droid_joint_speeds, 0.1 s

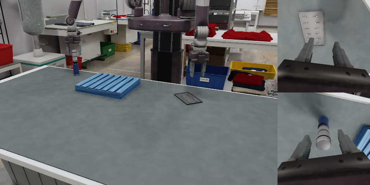R joints 55 58 8 91 1 23 -76, 306 -543 159, 0 1 -100, -34 94 1, 70. L joints 24 39 40 89 2 11 4, 382 329 136, 1 0 -100, -50 87 0, 50. Torso joints 839. Base. Camera 1628 515 532, -85 -36 -38, -39 92 0

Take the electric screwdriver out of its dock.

[0.01, 0.14, 0.03, -0.10, 0.00, -0.07, -0.01, 0.26, 0.00, 0.00, 0.00, 0.00, 0.00, 0.00, 0.00, 0.47, 0.000, 0.000, 0.000, 0.00]
